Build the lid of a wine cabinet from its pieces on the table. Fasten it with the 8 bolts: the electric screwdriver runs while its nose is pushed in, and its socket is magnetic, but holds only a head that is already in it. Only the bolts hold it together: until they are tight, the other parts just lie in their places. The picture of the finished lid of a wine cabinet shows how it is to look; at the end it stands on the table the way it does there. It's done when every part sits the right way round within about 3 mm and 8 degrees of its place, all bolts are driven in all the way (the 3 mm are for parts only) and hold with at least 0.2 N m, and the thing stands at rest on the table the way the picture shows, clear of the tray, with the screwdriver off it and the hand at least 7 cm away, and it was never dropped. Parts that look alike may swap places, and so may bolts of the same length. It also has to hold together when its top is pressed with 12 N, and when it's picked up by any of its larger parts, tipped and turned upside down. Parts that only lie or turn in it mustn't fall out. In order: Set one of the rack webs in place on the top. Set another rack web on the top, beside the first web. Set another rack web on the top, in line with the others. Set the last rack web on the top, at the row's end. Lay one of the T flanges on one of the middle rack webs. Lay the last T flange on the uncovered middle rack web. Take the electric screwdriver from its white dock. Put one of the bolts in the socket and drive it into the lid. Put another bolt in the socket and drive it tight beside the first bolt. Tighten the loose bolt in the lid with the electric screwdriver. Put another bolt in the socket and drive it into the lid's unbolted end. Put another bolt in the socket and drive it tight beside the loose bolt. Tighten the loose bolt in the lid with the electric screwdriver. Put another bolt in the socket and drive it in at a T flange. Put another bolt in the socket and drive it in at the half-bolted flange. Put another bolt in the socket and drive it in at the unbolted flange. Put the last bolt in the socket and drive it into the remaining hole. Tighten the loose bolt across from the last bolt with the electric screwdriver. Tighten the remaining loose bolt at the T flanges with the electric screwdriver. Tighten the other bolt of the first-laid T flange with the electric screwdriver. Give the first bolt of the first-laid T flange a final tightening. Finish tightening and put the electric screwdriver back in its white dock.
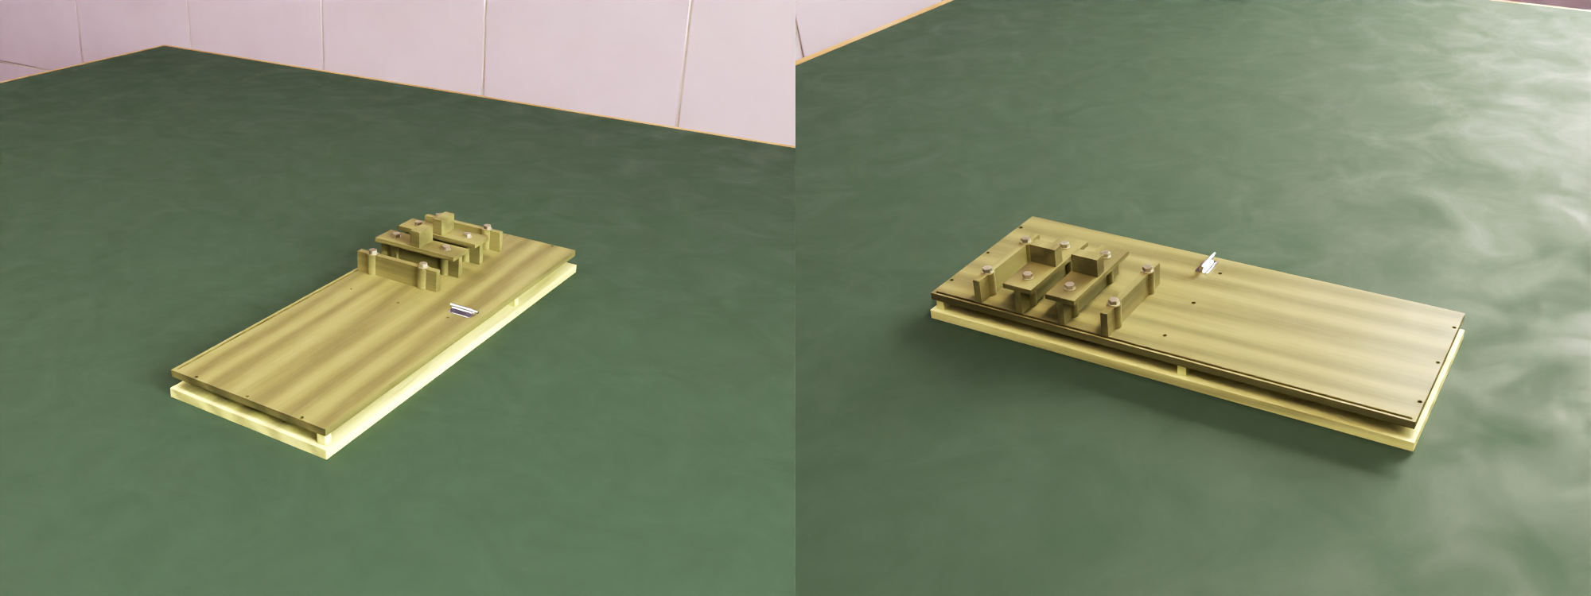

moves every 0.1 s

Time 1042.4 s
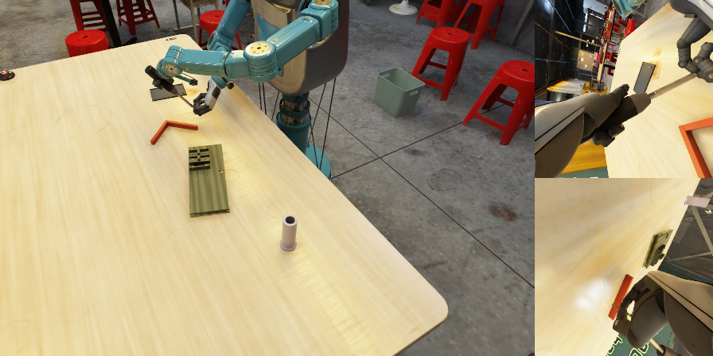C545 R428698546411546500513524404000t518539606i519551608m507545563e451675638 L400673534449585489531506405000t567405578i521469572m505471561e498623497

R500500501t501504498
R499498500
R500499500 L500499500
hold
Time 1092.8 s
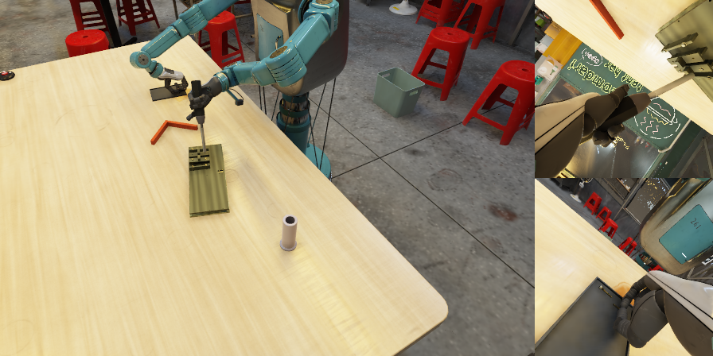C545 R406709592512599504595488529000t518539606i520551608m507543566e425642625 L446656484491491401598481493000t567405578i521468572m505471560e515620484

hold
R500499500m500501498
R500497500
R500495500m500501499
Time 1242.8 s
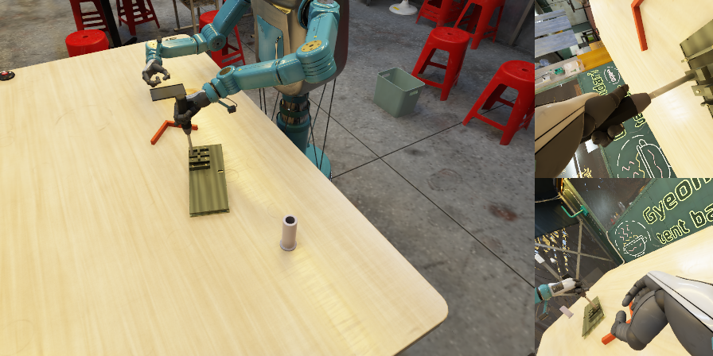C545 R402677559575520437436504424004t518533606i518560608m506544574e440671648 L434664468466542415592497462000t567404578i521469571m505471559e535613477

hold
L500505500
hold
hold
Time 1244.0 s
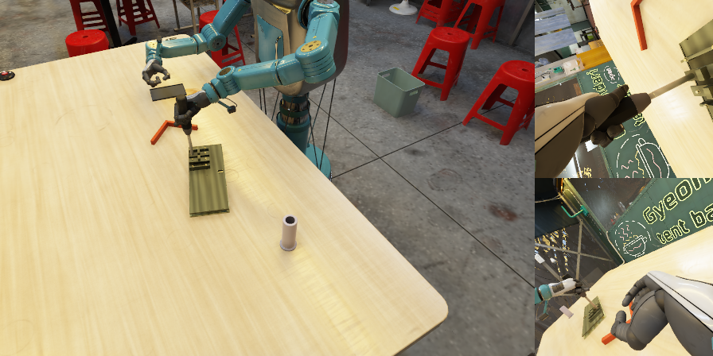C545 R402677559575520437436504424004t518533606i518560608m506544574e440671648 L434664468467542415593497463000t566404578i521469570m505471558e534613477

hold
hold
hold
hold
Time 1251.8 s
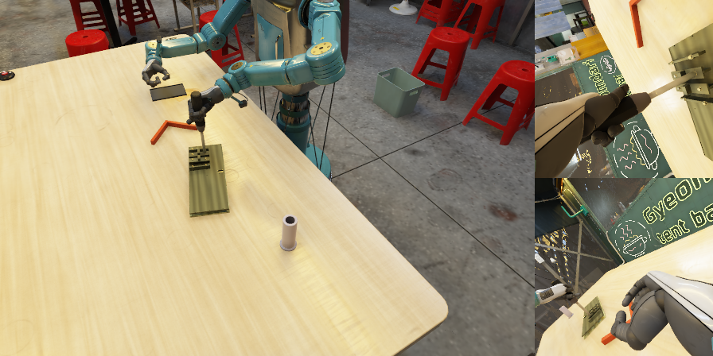C545 R401677559575520437436504424004t518533606i518560608m506544574e440669648 L446662469477541411597497474000t567404578i521469571m505471559e541613477

L500502500
L501503500
L501504500
L501505499
L501506499
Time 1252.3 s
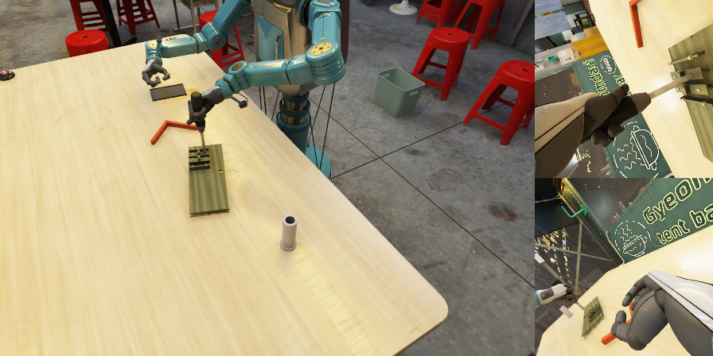C545 R401677559575520437436504424004t518533606i518560608m506544574e440669648 L446663469477541412596497474000t567404578i521469571m505471559e541614477

hold
hold
L500504500
L500505500
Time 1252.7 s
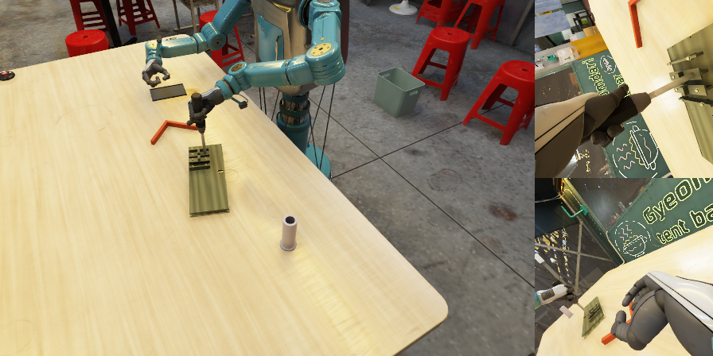C545 R401677559575519437436504424004t518533606i518560608m506544574e440669648 L446664469478541412597497475000t566404578i521469570m505471558e541614477

L500506500
hold
hold
hold
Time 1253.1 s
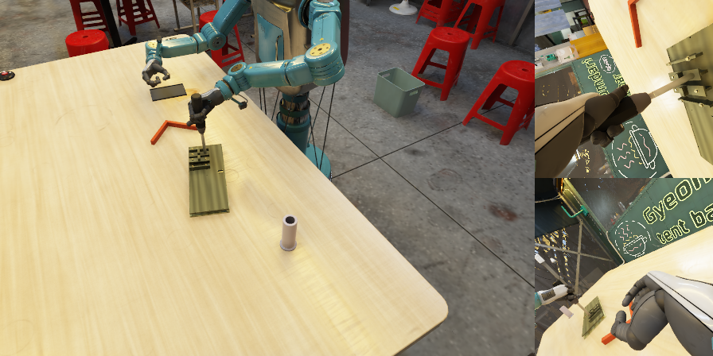C545 R402677559575519437436504424004t518533606i518560608m506544574e440669648 L446664469478541412597497475000t566404578i521469571m505471559e541614477

hold
hold
hold
hold
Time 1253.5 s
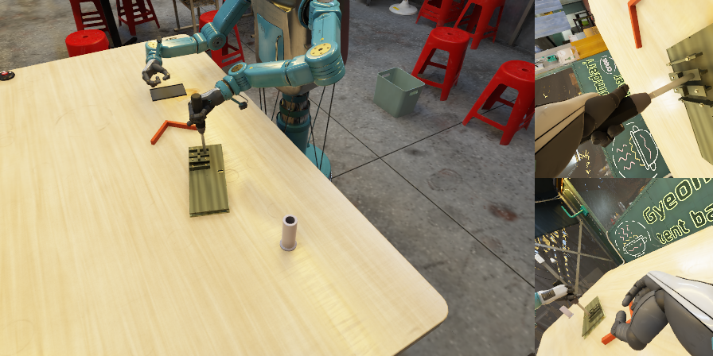C545 R402677559575519437436504424004t518533606i518560608m506544574e440669648 L446664469477541412597497474000t566404579i521469571m505471559e541614477

L500502500
L500499500
L500498500
L500498500
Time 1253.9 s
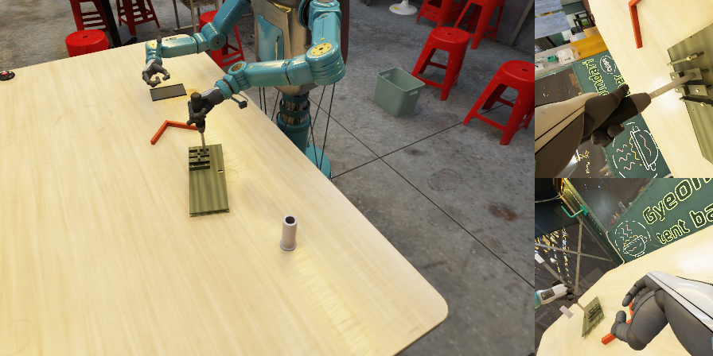C545 R401677559575519437436504424004t518533606i518560608m506544574e440669648 L446663469477541412596497474000t566404579i521469571m505471559e541614477

L501500494505500501500
L503503484512500502500
L505506478516499503500
L505509477518500504500
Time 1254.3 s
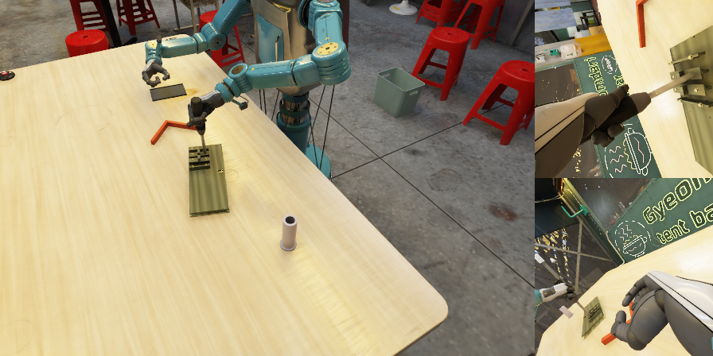C545 R401677559575520437436504424004t518533606i518560608m506544574e440669648 L447665464477552418597502474000t567404578i521469571m505471559e546613476

L504510478518500503500
L504510479518500503500
L504510481517500503500
L503510482516500503500
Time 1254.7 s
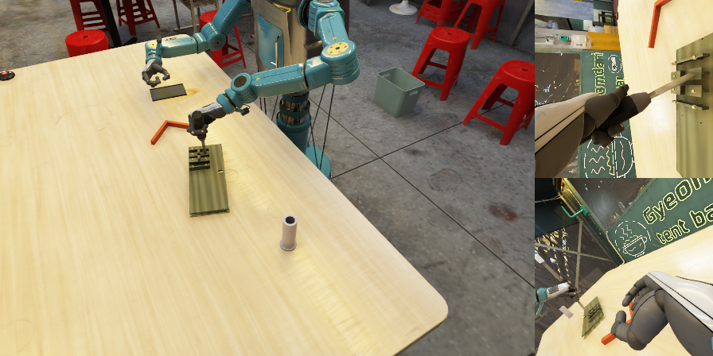C545 R401677559575520437436504424004t518533606i518560608m506544574e440669648 L449670456474570433596513477000t567404578i521469571m505471559e552613477

L503507485513500502500e502495500
L502504489509500502500
L501499494505500501500
L501496496
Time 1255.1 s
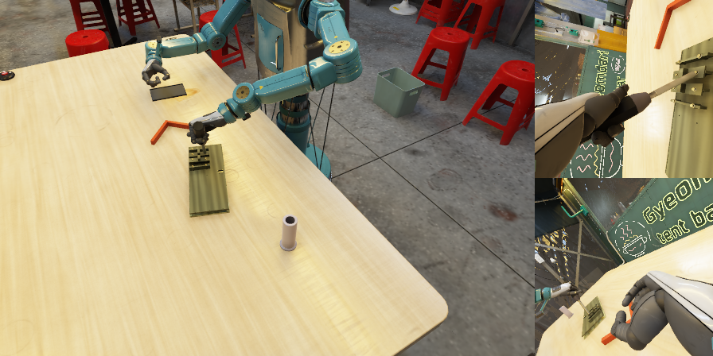C545 R401677559575520437436504424004t518533606i518560608m506544574e440669648 L450673451473578443596519479000t567404578i521469571m505471559e553612477

L500491497
L501489496
L501490497
hold
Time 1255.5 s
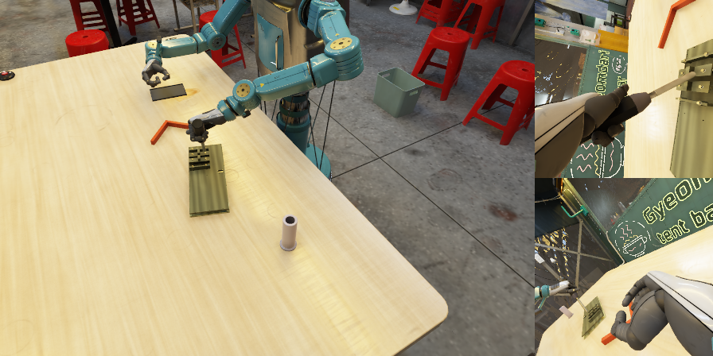C545 R401677559575519437436504424004t518533606i518560608m506544574e440669648 L450669450472578443596519479000t567404578i521469571m505471559e554610477

hold
hold
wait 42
L499494500498500500500
L498488500495500499500
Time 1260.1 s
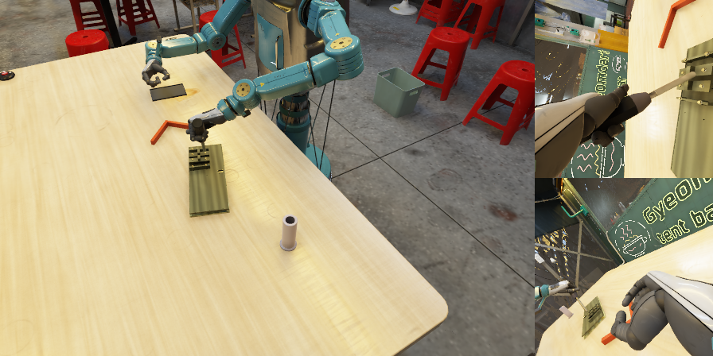C545 R401677559575520437436504424004t518533606i518560608m506544574e440669648 L450668450473577443596518479000t567404578i521469571m505471559e554610477

L494483504491500498500
L489481508487501498500
L485482512484501498500
L483485513483500497500e480496499
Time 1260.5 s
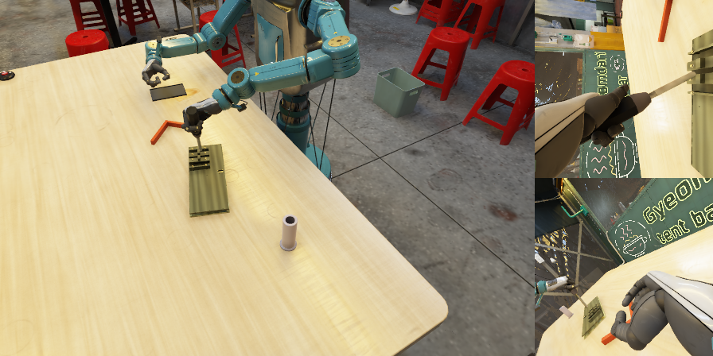C545 R401677559575520437436504424004t518533606i518560608m506544574e440669648 L446661452474566430596511475000t567404578i521469571m505471559e550609476

Re500502501 L483489515483500497500
L482491515483500497500
L485495517484500498500
L488503518485500498500
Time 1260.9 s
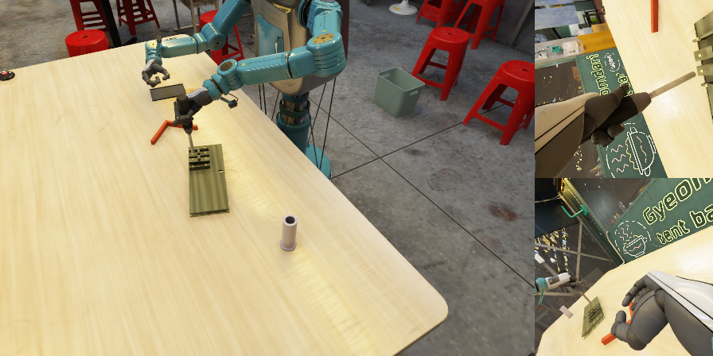C545 R401677559575520437436504424004t518533606i518560608m506544574e440670648 L439657457476548416596501474000t567404578i521469571m505471559e540608477

L492507513490500498500
L497509506496500499500
L501507501499500500500
hold
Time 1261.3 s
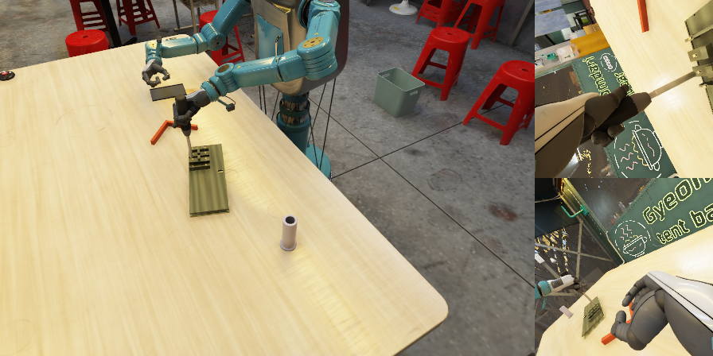C545 R401677559575520437436504424004t518533606i518560608m506544574e440670648 L437660460477540411596497474000t567404578i521469571m505471559e535610477

hold
hold
hold
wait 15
L500500501
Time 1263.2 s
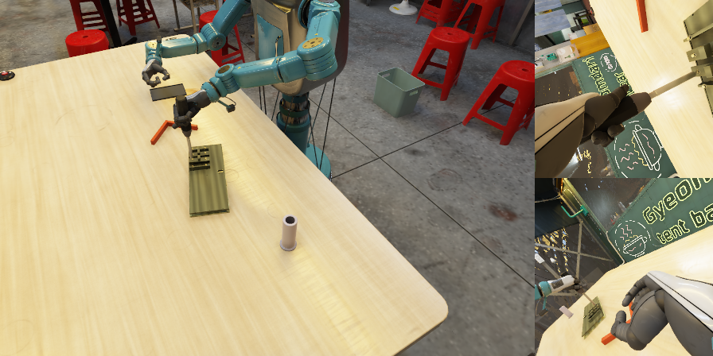C545 R401677559575520437436504424004t518533606i518560608m506544574e440670648 L437660460477540411596497474000t567404578i521469571m505471559e536610477

L500501500
L500502500
hold
L500502501
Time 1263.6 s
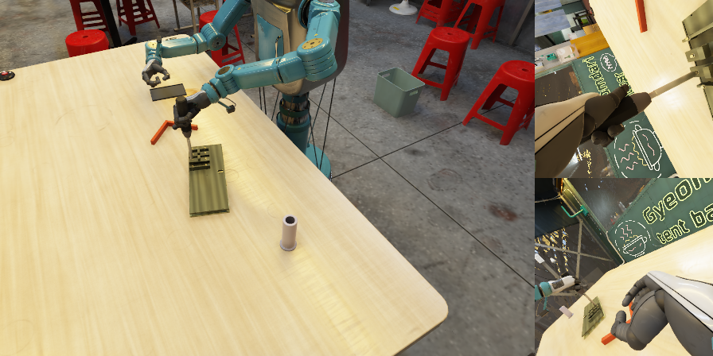C545 R401677559575520437436504424004t518533606i518560608m506544574e440670648 L437661460477540411596497474000t567404578i521469571m505471559e535611477

L500502501
L501503500
L501503499
L501503499
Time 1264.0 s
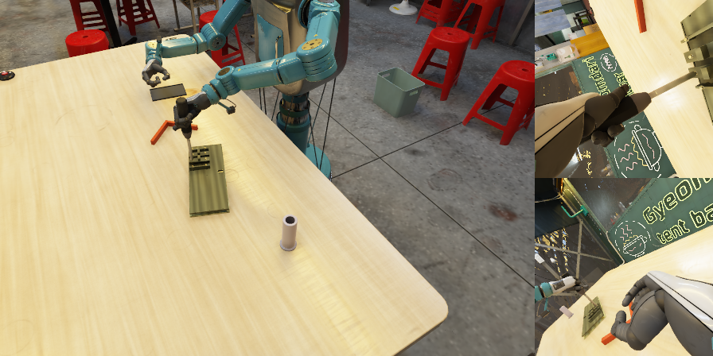C545 R401677559575520437436504424004t518533606i518560608m506544574e440670648 L437662460477540411596498474000t567404578i521469571m505471559e535611477

L500504500
L500505500
hold
L501504500
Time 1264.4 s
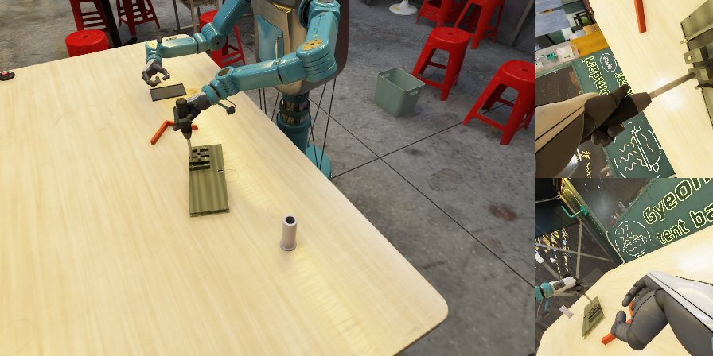C545 R402677559575520437436504424004t518533606i518560608m506544574e440670648 L437662460477541412596498474000t567404578i521469571m505471559e535612477

L501505499
L500504499
L500504500
L500504500
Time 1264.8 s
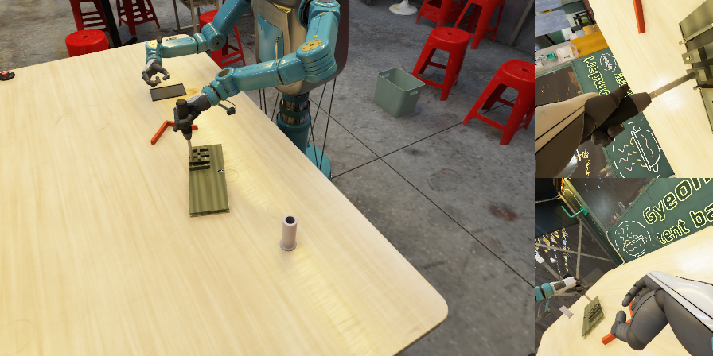C545 R402677559575519437436504424004t518533606i518560608m506544574e440670648 L437663460477541412596498474000t567404578i521469571m505471559e535612477

hold
hold
hold
hold
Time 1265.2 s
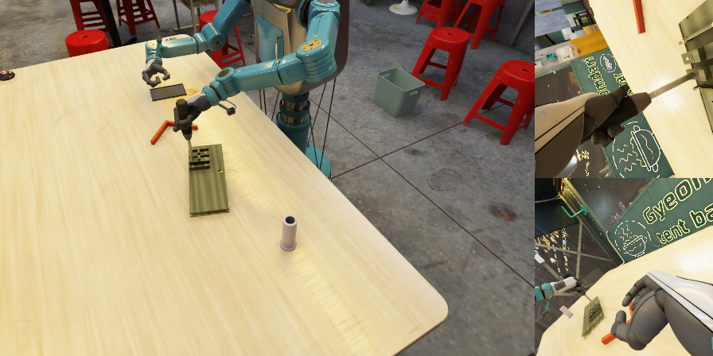C545 R402677559575519437436504424004t518533606i518560608m506544574e440670648 L437663460477541412596498474000t567404578i521469571m505471559e535612477

hold
hold
L500504500
L500505500
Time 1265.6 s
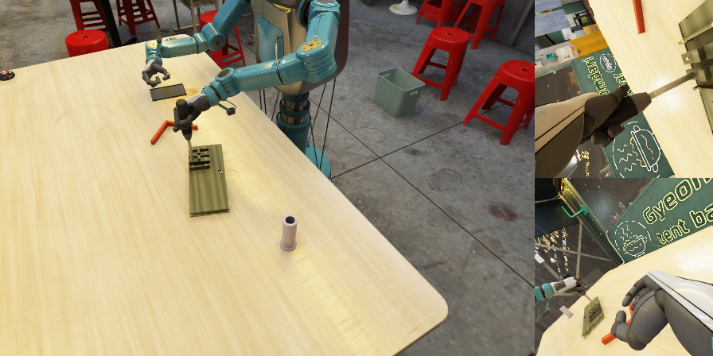C545 R402677559575520437436504424004t518533606i518560608m506544574e440670648 L437663460477541412596498474000t567404578i521469571m505471559e535612477

L500505500
L500505500
hold
hold
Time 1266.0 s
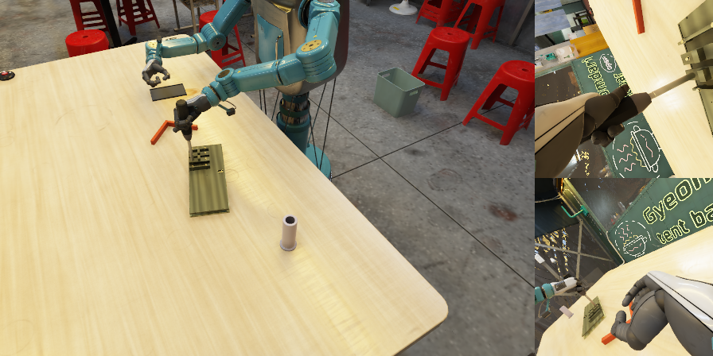C545 R402677559575520437436504424004t518533606i518560608m506544574e440670648 L437664460477541412596498474000t567404578i521469571m505471559e535612477

hold
L500505500
hold
hold
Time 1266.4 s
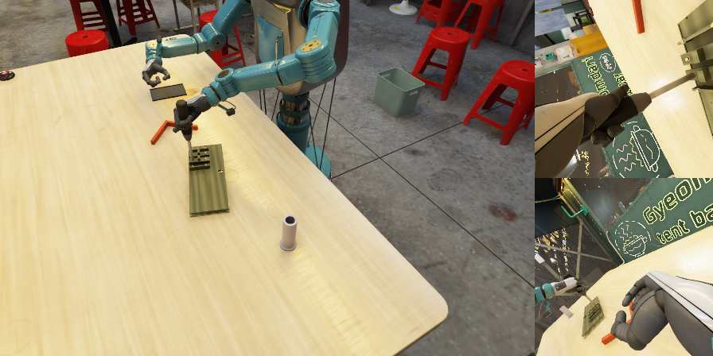C545 R402677559575520437436504424004t518533606i518560608m506544574e440670648 L437664460477541412597498474000t566404578i521469571m505471559e535612477

hold
L500505499
hold
hold
